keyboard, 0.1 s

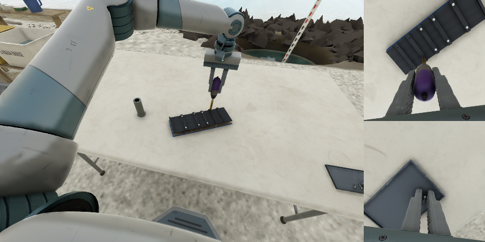R 702 556 144, 0 100 -1, 46 0 -89, 11. L 151 397 521, 1 100 3, -97 0 23, 33. Base. Head 14 50. Camera 1331, 0 77 64, 100 0 0

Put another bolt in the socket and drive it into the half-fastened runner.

R> x9 L> x33
